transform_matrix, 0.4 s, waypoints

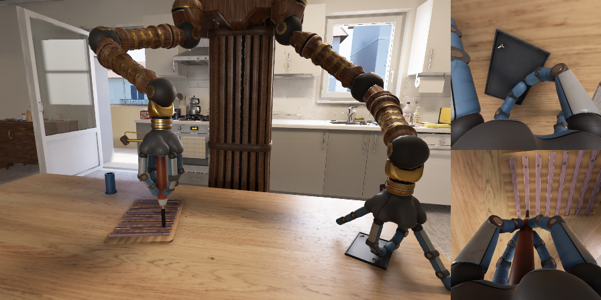R 697 -101 140, 5 -1 -100, -83 55 -5, 22, tips 0 -20 179, 21 -1 178, 1 21 177, -21 1 177. L 667 527 4, -5 -4 -100, -64 77 0, 5, tips 0 13 162, 145 0 158, 0 -12 162, -145 0 159. Base. Camera 1362 241 408, -96 -21 -20, -22 98 1
right matrix: -0.553 -0.831 0.054 0.697 -0.833 0.554 -0.009 -0.101 -0.022 -0.050 -0.999 0.140; gripper: 0.022; thumb: 0.000 -0.020 0.179; index: 0.021 -0.001 0.178; middle: 0.001 0.021 0.177; ring: -0.021 0.001 0.177
left matrix: -0.770 -0.637 -0.049 0.667 -0.635 0.771 -0.042 0.527 0.064 -0.001 -0.998 0.004; gripper: 0.005; thumb: 0.000 0.013 0.162; index: 0.145 0.000 0.158; middle: 0.000 -0.012 0.162; ring: -0.145 0.000 0.159
base: 0.000 0.000 0.000

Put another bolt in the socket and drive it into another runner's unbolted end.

right matrix: -0.553 -0.831 0.053 0.696 -0.833 0.554 -0.011 -0.101 -0.021 -0.050 -0.999 0.140; gripper: 0.007; thumb: 0.001 0.008 0.161; index: -0.022 0.000 0.145; middle: 0.000 -0.019 0.147; ring: 0.017 0.000 0.149
left matrix: -0.769 -0.637 -0.059 0.666 -0.635 0.771 -0.049 0.527 0.077 -0.001 -0.997 0.002; gripper: 0.001; thumb: 0.000 0.009 0.163; middle: 0.000 -0.008 0.163; ring: -0.147 0.000 0.157
